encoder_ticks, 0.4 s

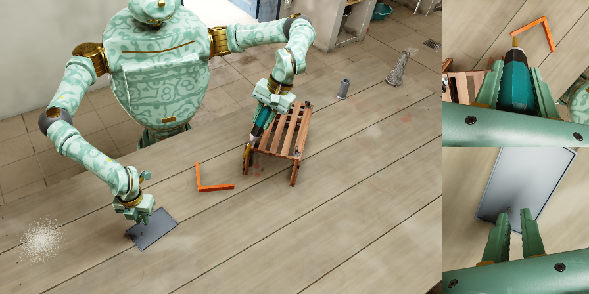R joints 100 27 -99 68 -111 92 -142, 622 -176 73, -1 8 -100, 43 90 7, 14. L joints 136 44 -109 83 -87 107 -42, 553 229 327, -1 -30 -95, -72 -66 22, 29. Torso joints 230. Base. Camera 1276 -119 1038, -66 21 -72, 29 96 1
3191,2355,921,2822,782,3092,437,14,3597,2549,813,2988,1058,3260,1567,29,230,0,0,2048

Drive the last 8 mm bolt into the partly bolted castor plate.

3158,2302,876,2730,763,3057,303,11,3688,2541,684,2893,926,3403,1368,0,231,0,0,2048
